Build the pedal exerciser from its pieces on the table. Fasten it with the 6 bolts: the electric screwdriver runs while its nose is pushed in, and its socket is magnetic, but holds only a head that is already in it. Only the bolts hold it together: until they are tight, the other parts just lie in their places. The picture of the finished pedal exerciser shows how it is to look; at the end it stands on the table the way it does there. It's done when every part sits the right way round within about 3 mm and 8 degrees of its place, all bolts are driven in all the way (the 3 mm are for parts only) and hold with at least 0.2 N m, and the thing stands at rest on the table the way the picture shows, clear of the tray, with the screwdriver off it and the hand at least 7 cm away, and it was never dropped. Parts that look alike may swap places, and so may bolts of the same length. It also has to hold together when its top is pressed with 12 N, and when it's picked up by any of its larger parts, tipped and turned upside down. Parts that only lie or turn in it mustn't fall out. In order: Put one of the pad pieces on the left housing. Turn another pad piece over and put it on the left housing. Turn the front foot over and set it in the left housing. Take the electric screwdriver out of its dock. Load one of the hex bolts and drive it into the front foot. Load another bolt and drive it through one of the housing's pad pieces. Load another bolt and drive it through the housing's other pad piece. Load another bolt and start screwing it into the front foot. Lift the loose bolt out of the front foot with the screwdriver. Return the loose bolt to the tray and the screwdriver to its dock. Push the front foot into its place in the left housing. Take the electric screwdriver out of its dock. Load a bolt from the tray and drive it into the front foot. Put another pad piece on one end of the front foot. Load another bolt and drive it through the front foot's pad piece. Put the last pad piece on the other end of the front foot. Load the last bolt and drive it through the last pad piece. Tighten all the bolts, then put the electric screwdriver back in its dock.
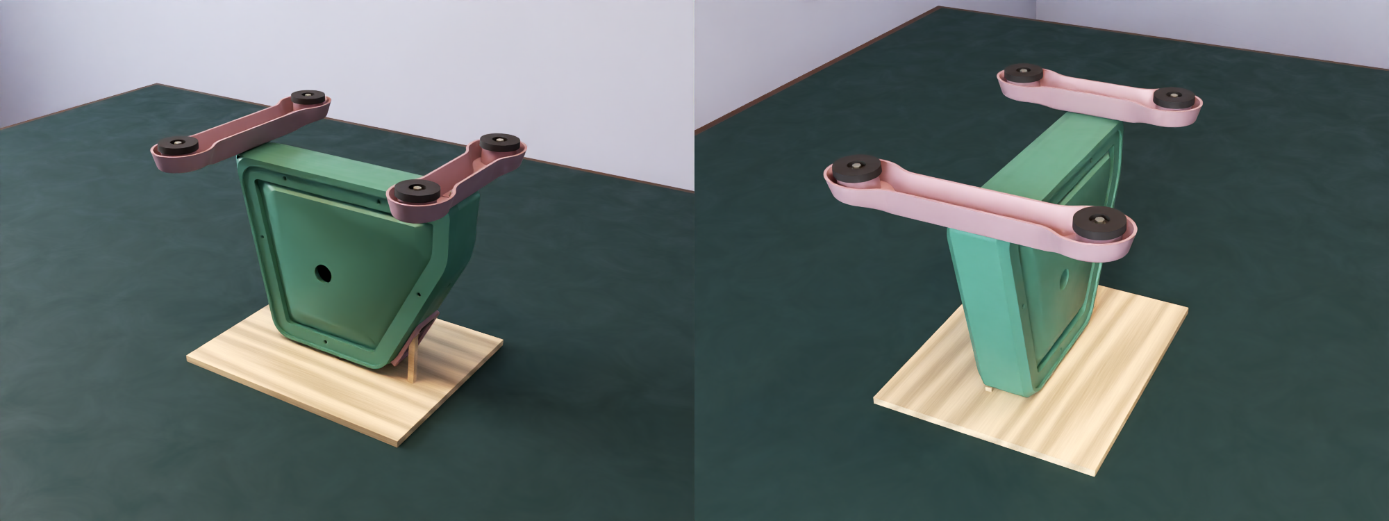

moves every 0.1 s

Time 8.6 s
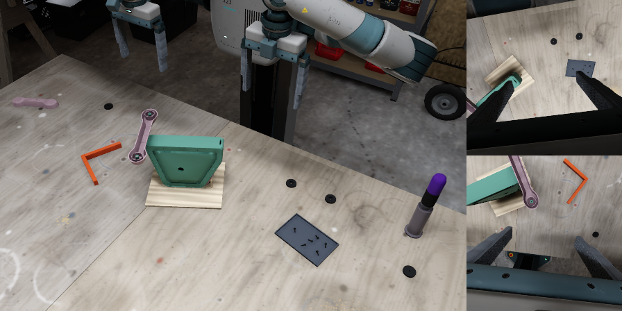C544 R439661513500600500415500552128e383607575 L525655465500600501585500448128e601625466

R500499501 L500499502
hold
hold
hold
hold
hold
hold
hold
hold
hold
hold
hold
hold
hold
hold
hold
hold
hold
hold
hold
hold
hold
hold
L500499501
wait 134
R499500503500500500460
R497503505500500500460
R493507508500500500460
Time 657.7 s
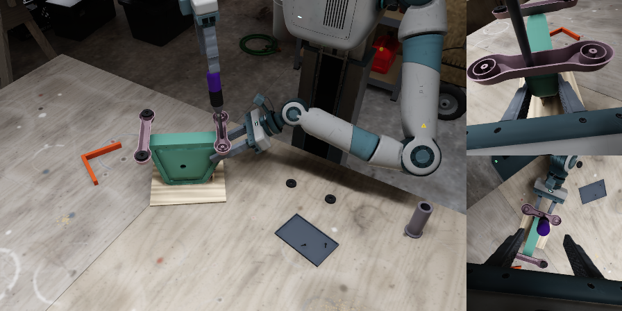C544 R488635473510599501529498404080e439568547 L486713476415552493492500600047e623693454

hold
hold
hold
hold
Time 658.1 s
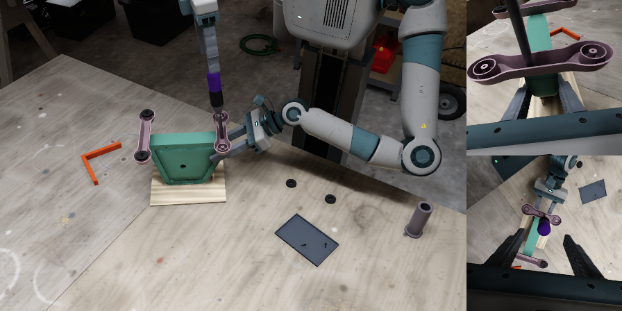C544 R488635473510599501529498404080e439568547 L486713476415552493492500600047e623693454

hold
hold
hold
hold
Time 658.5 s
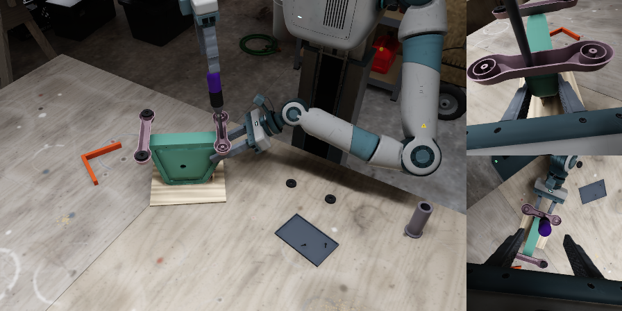C544 R488635473510599501529498404080e439568547 L486713476415552493492500600047e623693454

hold
hold
hold
hold
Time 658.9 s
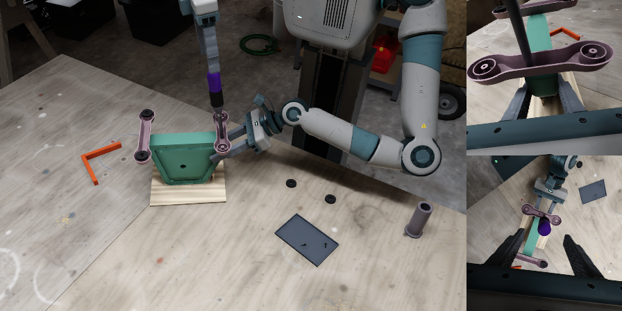C544 R488635473510599501529498404080e439568547 L486713476415552493492500600047e623693454

hold
hold
hold
hold
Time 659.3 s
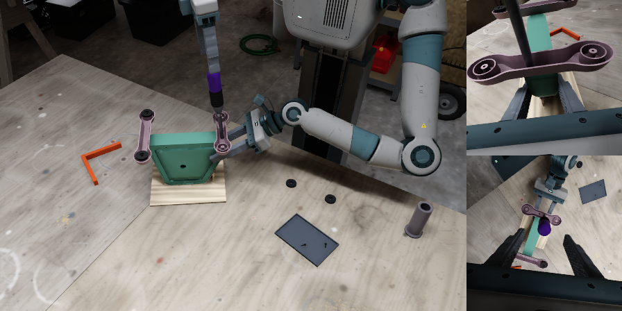C544 R488635473510599501529498404080e439568547 L486713476415552493492500600047e623693454

hold
hold
hold
hold
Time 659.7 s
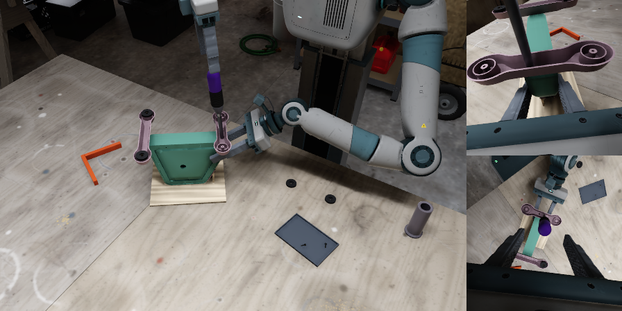C544 R488635473510599501529498404080e439568547 L486713476415552493492500600047e623693454

hold
R501500502499500500490
R502501503
R502503505498500500500
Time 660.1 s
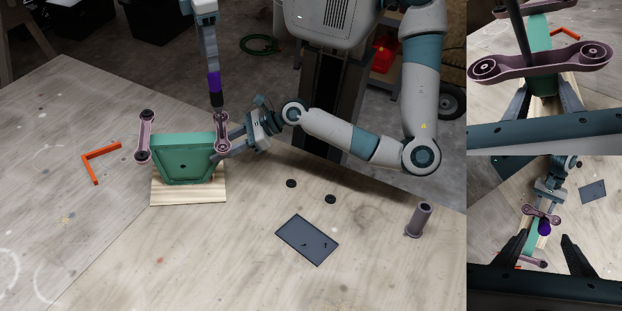C544 R488636473510599500529497404070e439568547 L486713476415552493492500600047e623693454

R502506508496500500500
R503510511495500500500
R503515512494500499500
R504522511495500499500
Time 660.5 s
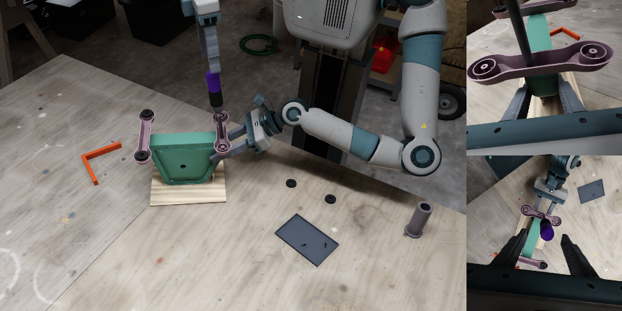C544 R489639476510599495529492405070e436569551 L486713476415552493492500600047e623693454

R505529506496500499500
R506535502
R506538498
R506538498e498516489
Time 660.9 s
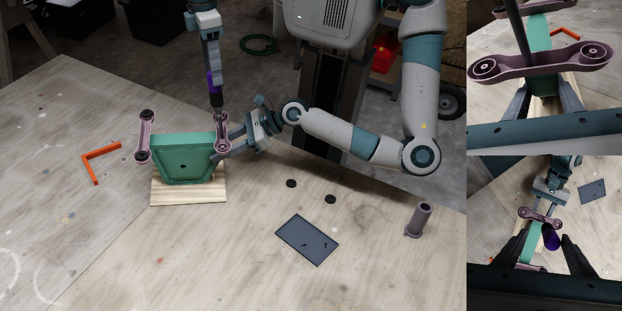C544 R490648477511599492529489405070e433574551 L486713476415552493492500600047e623693454

R506537498
R505532499
R504527500
R503521500
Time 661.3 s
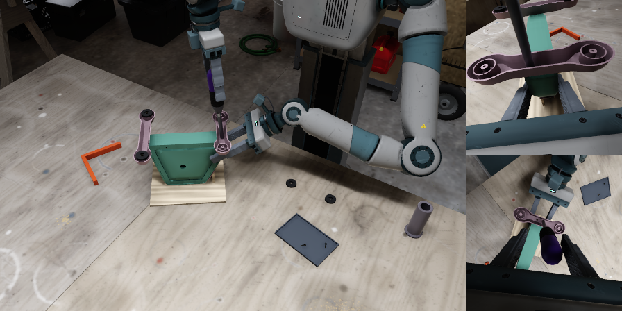C544 R491660476511599492529489405070e433579548 L486713476415552493492500600047e623693454

R502515501
R501509500
hold
hold
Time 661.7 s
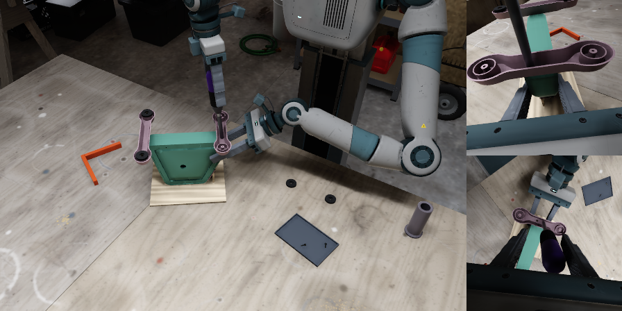C544 R492663476511599492529489405070e433581547 L486713476415552493492500600047e623693454

hold
R501499501500501500480
hold
hold
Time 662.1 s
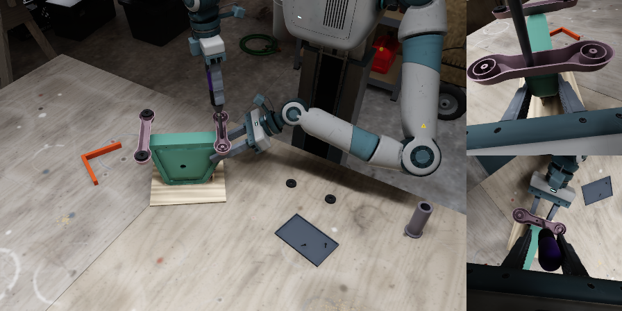C544 R492664476511599492529489405050e433581547 L486713476415552493492500600047e623693454

hold
R501499501499500501460
R501499501499500501460
R501499500499500500490
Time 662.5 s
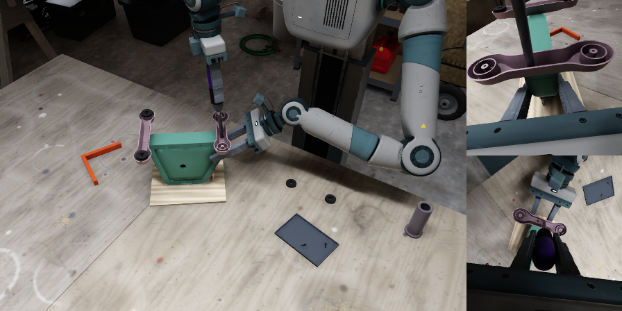C544 R492663476510599493529491405033e433580547 L486713476415552493492500600047e623693454

R500500499498500500490
R500500500498500500490
hold
R501499500498500500500
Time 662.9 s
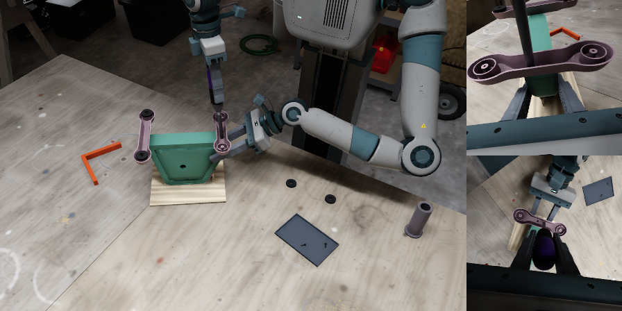C544 R492663476511599493529491405033e433581547 L486713476415552493492500600047e623693454

R500499500
hold
hold
hold
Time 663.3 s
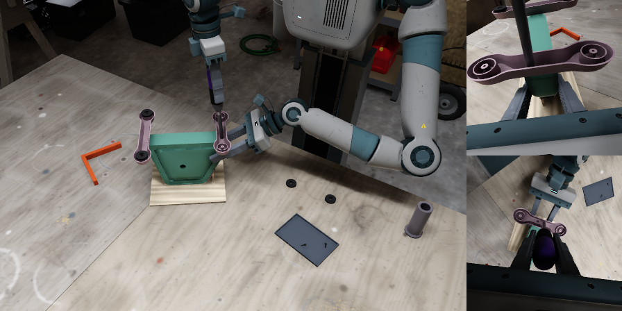C544 R492663476511599494529491405033e433581547 L486713476415551493492500600047e623693454

hold
hold
hold
hold
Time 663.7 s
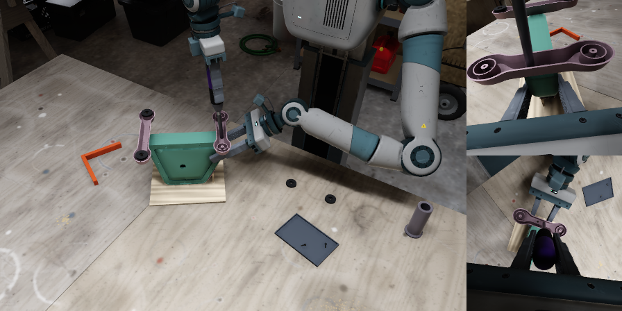C544 R492663476511599494529491405033e433581547 L486713476415552493492500600047e623693454

R500500500
hold
hold
hold
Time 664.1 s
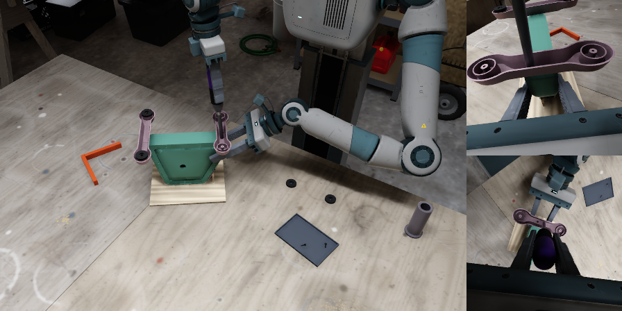C544 R492663476511599494529490405033e433581547 L486713476415552494492500600047e623693454

hold
hold
hold
hold
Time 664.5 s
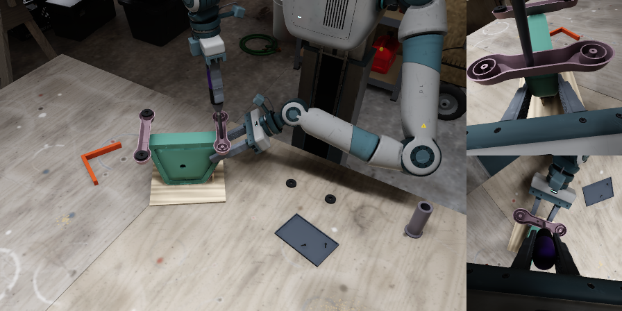C544 R492663476511599494529490405032e433581547 L486713476415552494492500600047e623693454

R500499500
hold
hold
hold
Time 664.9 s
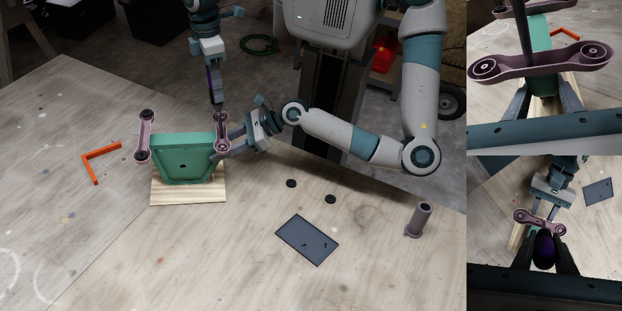C544 R492663476511599493529490405033e433581547 L486713476415551493492500600047e623693454

hold
hold
hold
hold
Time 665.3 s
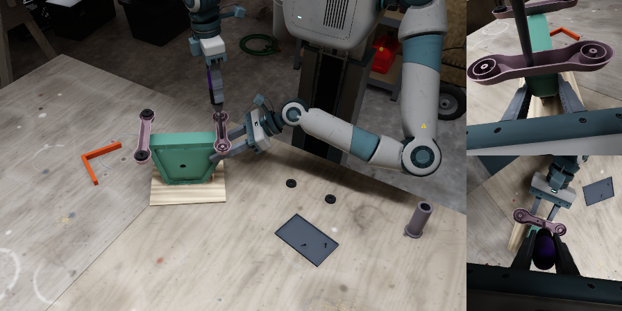C544 R492663476511599494529491405033e433581546 L486713476415551494493500600047e623693454

hold
hold
hold
hold
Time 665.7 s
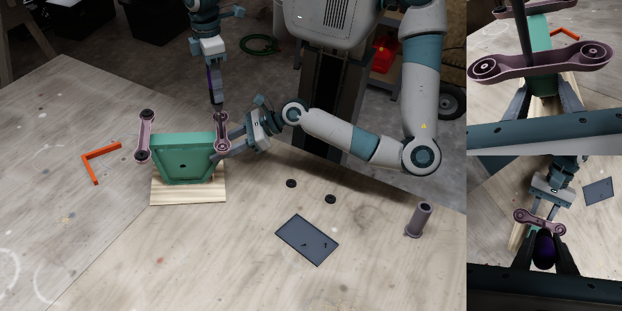C544 R492663476511599493529490405033e433581547 L486713476414551494493500600047e623693454

hold
hold
L501499500
R501499500
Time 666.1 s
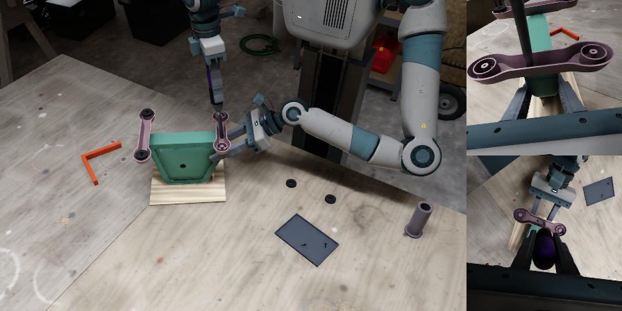C544 R492663476511599494529491405033e433580546 L486713476414551494493500600047e623693454

hold
R501500500
hold
R501499500
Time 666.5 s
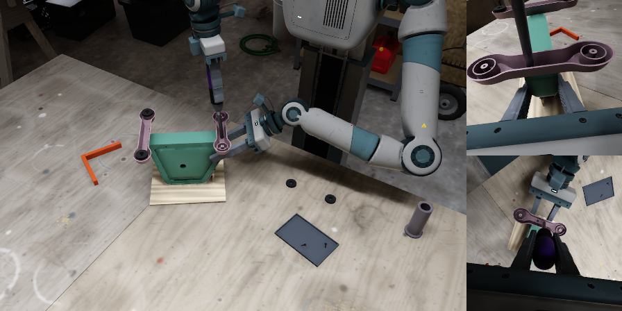C544 R492663476511599494529491405033e433580546 L486713476415552494493500600047e623693454

R501501500
R500499501
hold
hold
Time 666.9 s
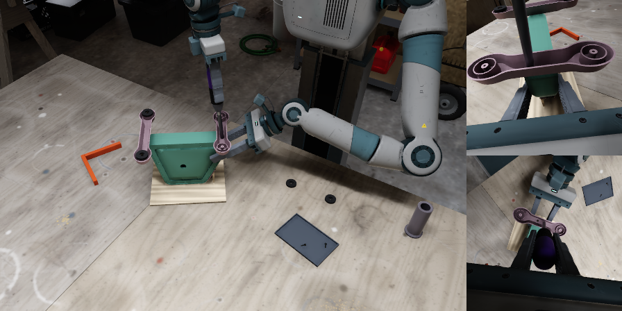C544 R492663476511599493529490405033e433581547 L486713476415552494493500600047e623693454

hold
hold
hold
hold
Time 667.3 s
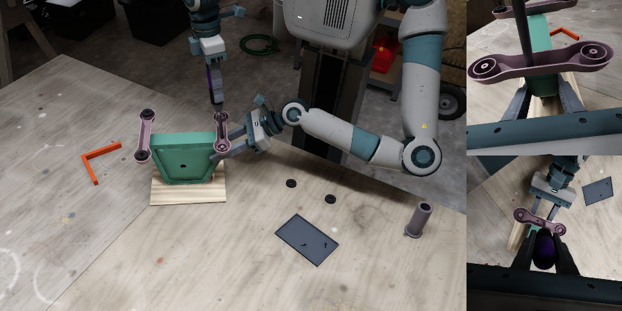C544 R492663476511599493529490405033e433581547 L486713476415552494493500600047e623693454

hold
hold
R501501500
R501500500
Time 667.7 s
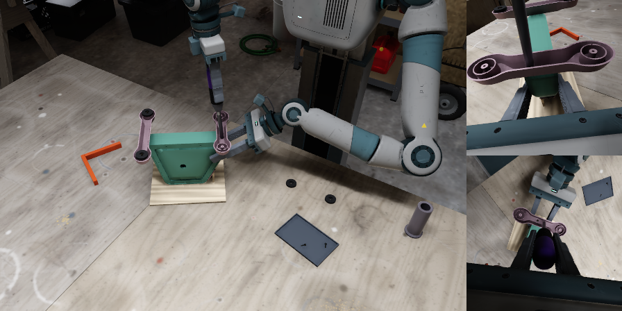C544 R492663476511599493529490405033e433581547 L486713476415552494493500600047e623693454

hold
R501499498500500500500
R501499496502500500500
R501498493504500500500
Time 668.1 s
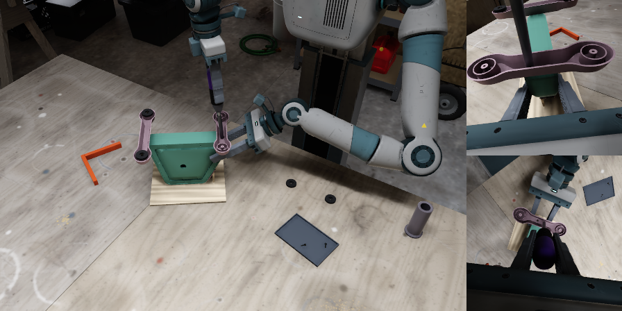C544 R492663475511599495529492405033e434580546 L486713476415552494493500600047e623693454

R501497492505500500500
R501497494
hold
hold
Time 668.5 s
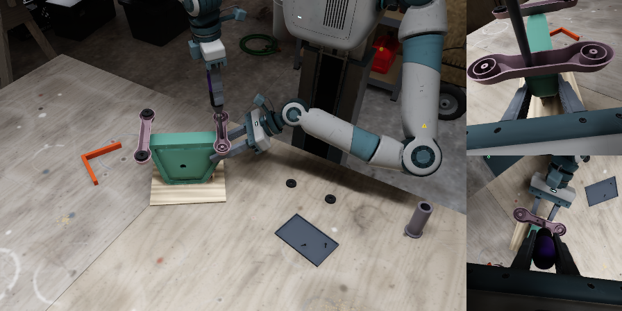C544 R492663474510599499529496404033e436580542 L486713476415552494493499600047e623693454

R501498499500500500500
hold
R501498499
hold
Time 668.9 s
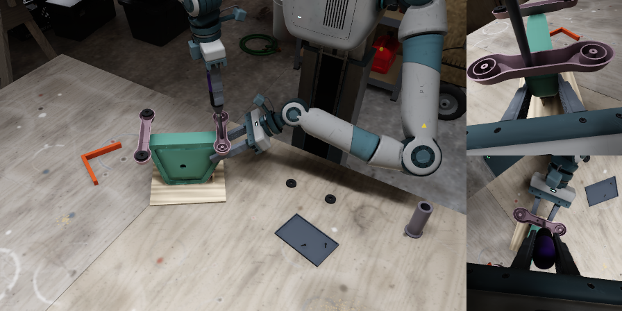C544 R492663474510599500529497404033e436581542 L486713476415552494492500600047e623693454

hold
hold
R501499500
R501498500
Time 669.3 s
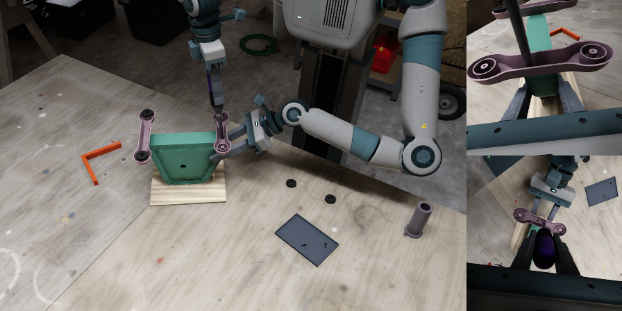C544 R492663474511599499529496404033e436581542 L486713476414551494492500600047e623693454

hold
hold
hold
hold
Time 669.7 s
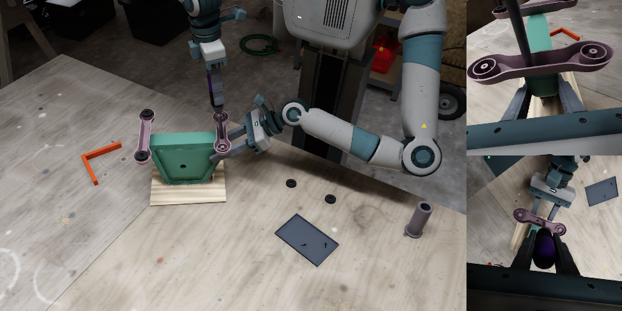C544 R492663474510599500529497404033e436580542 L486713476415552494492500600047e623693454

hold
hold
hold
hold
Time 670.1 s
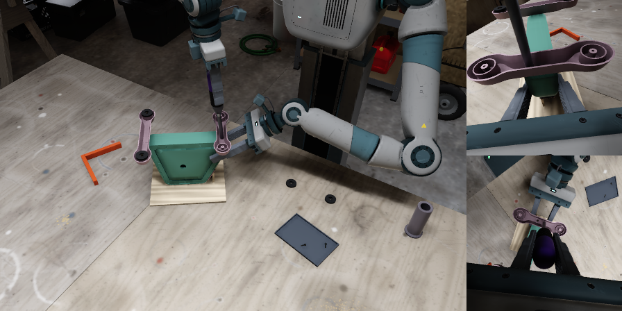C544 R492663474510599500529497404033e436580542 L486713476415551494492500600046e623693454

hold
hold
hold
R500499499499499500500
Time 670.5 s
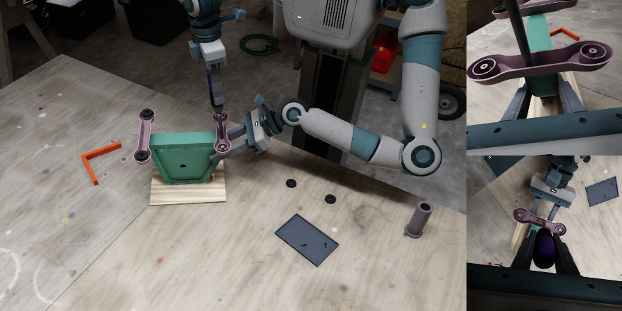C544 R492663474510599500529497404033e436580541 L486713476414551494492500600047e623693454

R500499499499492500500
R500499497499485500500
R500499497499479500500
R500499496499476500500
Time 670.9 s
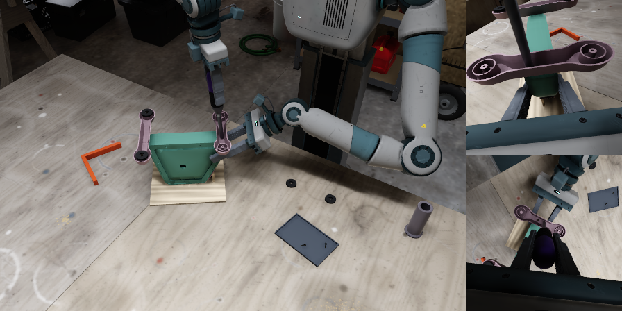C544 R492663473511599502543497410033e436582541 L486713476414551494492500600047e623693454

R501499497499474501500
R501499497499474501500e503505491
R501499497499474501500
R501499497499475500500
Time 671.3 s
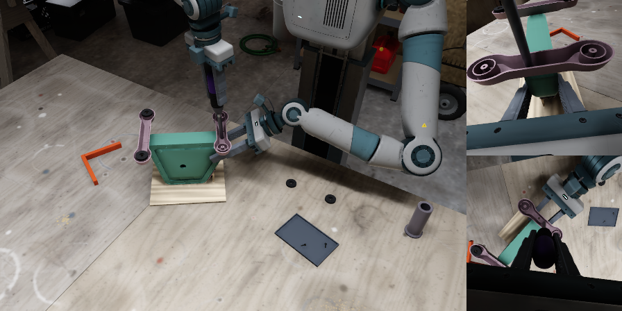C544 R492663472510599504566497425033e436583539 L486713476414551494492499600047e623693454

R501499498499481500500
hold
hold
hold
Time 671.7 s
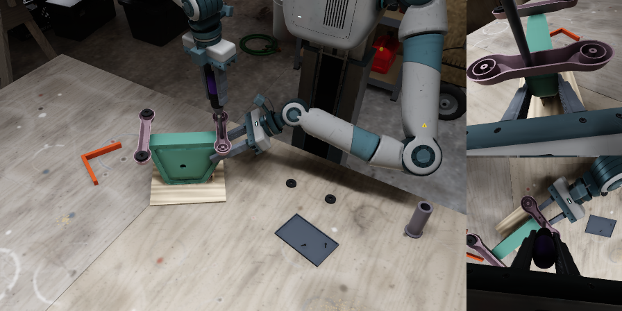C544 R492663472510599505575496434033e437585538 L486713476414551494492499600047e623693454

hold
hold
hold
R501499499
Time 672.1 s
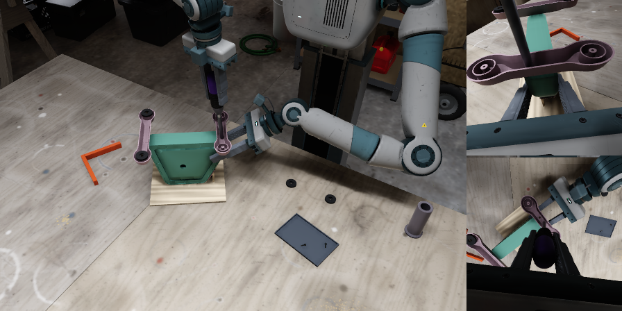C544 R492663472509599505575496434033e437585538 L486713476414551494492499600047e623693454

hold
hold
hold
hold
